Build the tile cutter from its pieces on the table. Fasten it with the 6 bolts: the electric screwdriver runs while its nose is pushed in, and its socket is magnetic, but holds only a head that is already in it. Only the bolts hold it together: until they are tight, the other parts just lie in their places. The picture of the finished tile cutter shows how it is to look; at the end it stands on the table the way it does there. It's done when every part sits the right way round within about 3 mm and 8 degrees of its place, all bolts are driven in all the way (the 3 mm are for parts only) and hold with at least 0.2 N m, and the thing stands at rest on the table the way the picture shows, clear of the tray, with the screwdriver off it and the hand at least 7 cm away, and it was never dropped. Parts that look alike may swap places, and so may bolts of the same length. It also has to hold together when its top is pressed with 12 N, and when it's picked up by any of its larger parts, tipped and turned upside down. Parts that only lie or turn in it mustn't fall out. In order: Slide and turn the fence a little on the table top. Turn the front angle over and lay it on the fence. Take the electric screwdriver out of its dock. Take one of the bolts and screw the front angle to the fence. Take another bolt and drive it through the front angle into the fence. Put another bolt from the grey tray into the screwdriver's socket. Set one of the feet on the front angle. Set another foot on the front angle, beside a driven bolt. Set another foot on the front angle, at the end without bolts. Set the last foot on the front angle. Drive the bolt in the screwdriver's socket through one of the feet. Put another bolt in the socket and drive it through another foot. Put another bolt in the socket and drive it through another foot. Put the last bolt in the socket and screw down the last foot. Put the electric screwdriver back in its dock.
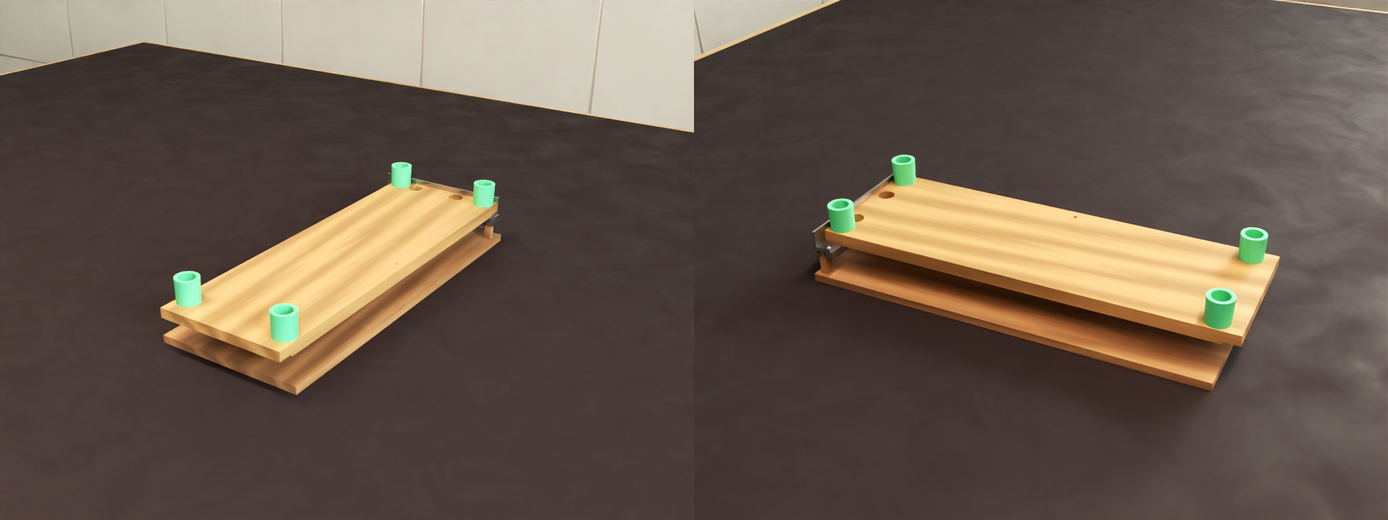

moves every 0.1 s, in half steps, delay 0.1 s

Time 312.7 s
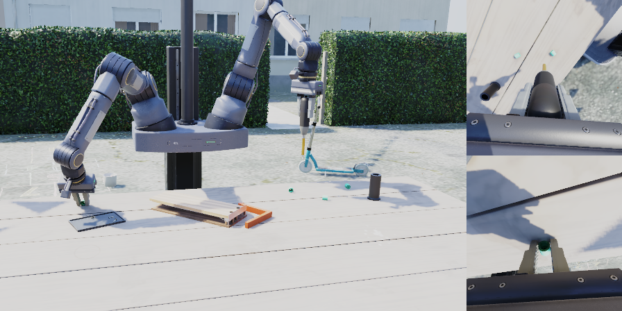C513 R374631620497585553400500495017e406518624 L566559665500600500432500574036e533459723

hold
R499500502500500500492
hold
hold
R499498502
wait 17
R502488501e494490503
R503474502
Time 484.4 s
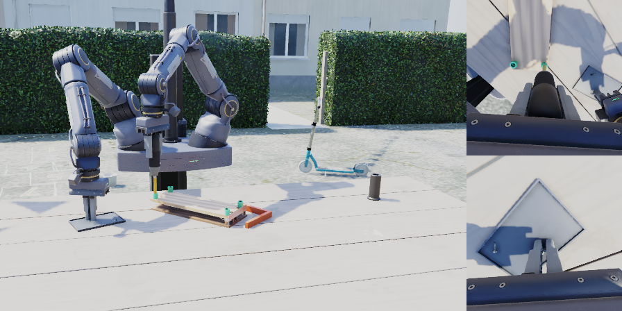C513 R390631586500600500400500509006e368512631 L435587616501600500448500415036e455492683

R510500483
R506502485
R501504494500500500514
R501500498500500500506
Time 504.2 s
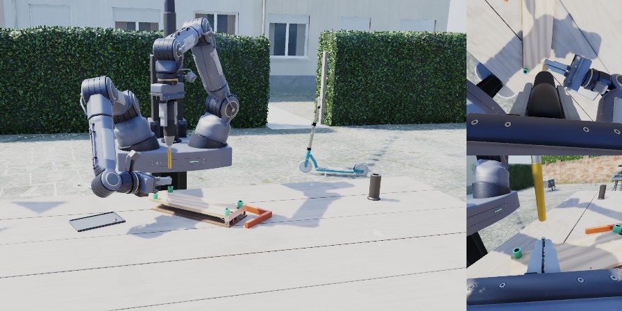C513 R449606612569515570571500430002e393535617 L448561612501600500448500415036e465485687

L498526503
L499526502
L501516503
L501506503
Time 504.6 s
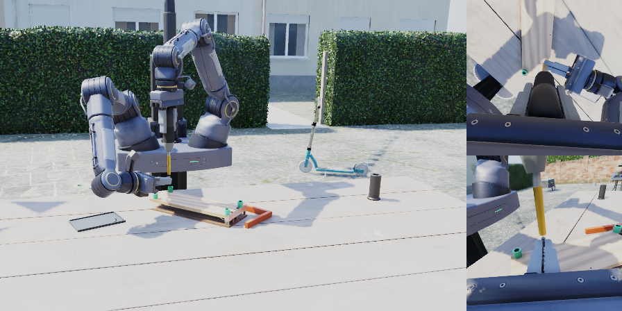C513 R449606612569515570571500430002e393535617 L448566612501600500448500415036e464486686

L500502504
R502496501 L501500503500508500500
L503500504500522500500
L504498505500534500500
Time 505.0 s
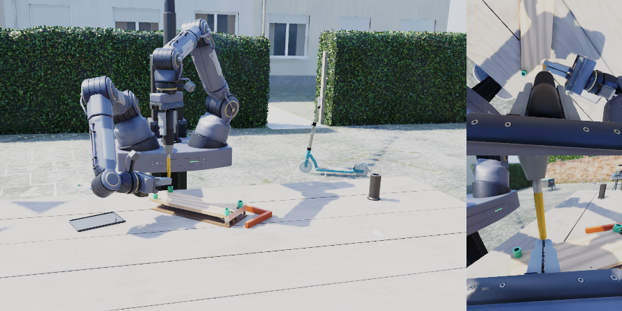C513 R448606612569516570571500430002e393535617 L447567612501600500444500417036e465486686

R501496503 L504498505500538500500
L503498506500538500500
L502500505502538501500
L500500504502538501500
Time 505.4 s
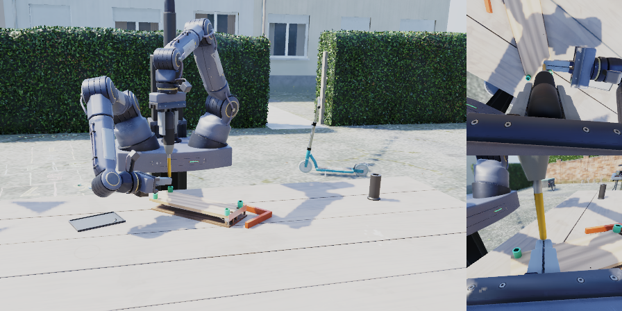C513 R449606612569516570571500430001e393535617 L448567613501600499422500437036e468485686

L498498503502538501500
L499496502500538500500
L502496501500538500500
L503496502502538501500
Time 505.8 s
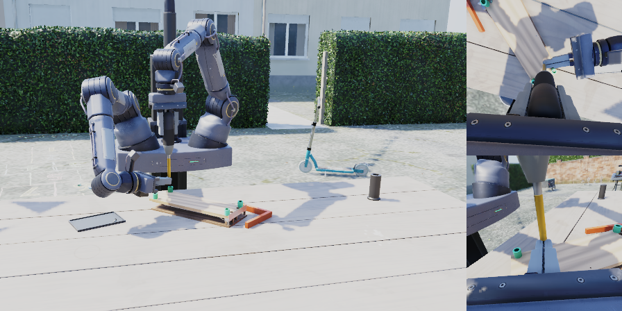C513 R448606612569515570571500430001e393535617 L448567613501600499407501462036e471485685

L505496503502538501500
R501498503 L503496506500538500500
L501496507500538500500
L500496504500536500500
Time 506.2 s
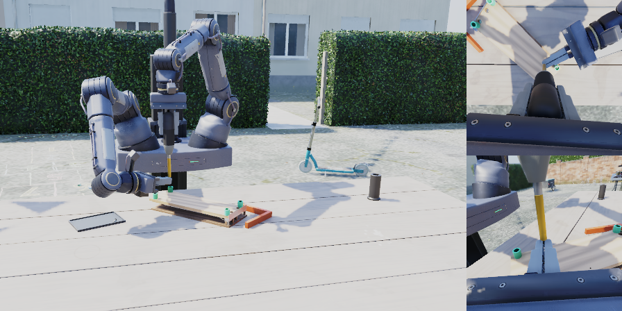C513 R449606612569515570571500430001e393535617 L448567613500600499400500490036e474485684

L501496503503538499500
L502496501502538501500
L501496503502538501500
L503496504502538501500
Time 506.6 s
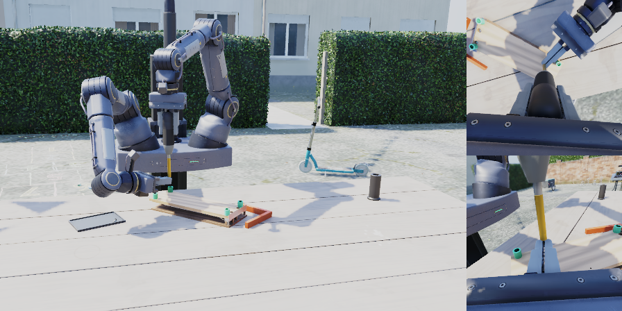C513 R448606612569515570571500430001e393535617 L448567612500600499402500519036e476485683

L503496504500538500500
L503498504500538500500
L501498503500538500500
L501496503502538501500
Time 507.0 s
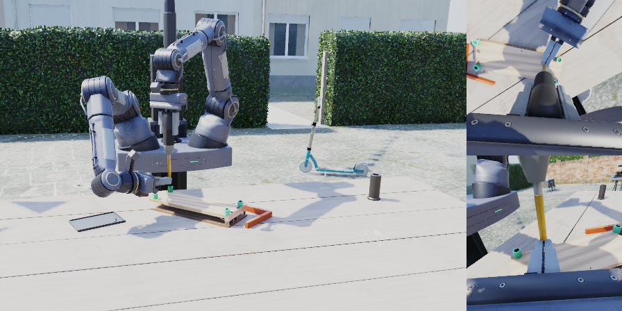C513 R449606612569515570571500430002e393535617 L448567613500600499412500547036e479485682

L502496501502538501500
L501496503500538500500
L502496501500538500500
L499496502500526500500
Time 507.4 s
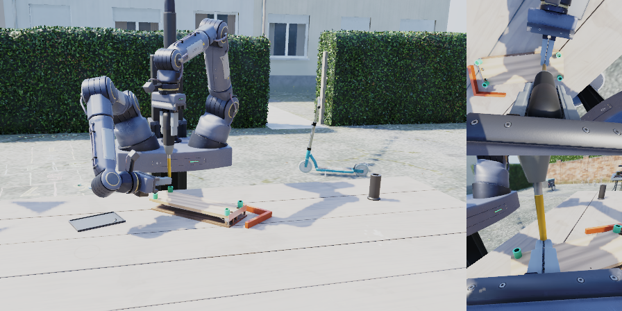C513 R449606612569515570571500430001e393535617 L449567612500600500429500571036e481486680

L499496502500504500500e494500499
L498496503500492500500
L501496503
L501496503499498502500
